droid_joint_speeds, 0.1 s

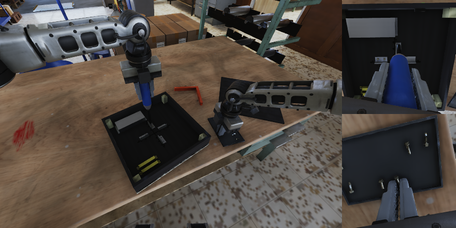R joints 80 41 -108 90 -98 66 127, 459 -211 775, 0 0 -100, -97 -25 0, 5. L joints 91 22 -91 80 -89 89 -102, 501 81 944, 0 0 -100, 34 -94 0, 31. Torso joints 397. Base. Head -1 48. Camera 118 -1 1269, 67 -1 -75, -1 -100 0

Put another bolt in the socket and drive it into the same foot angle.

[0.00, 0.02, 0.00, -0.01, 0.01, 0.00, -0.03, 0.93, 0.00, 0.00, 0.00, 0.00, 0.00, 0.00, 0.00, 1.00, 0.000, 0.000, 0.000, 0.00, 0.00, 0.00]
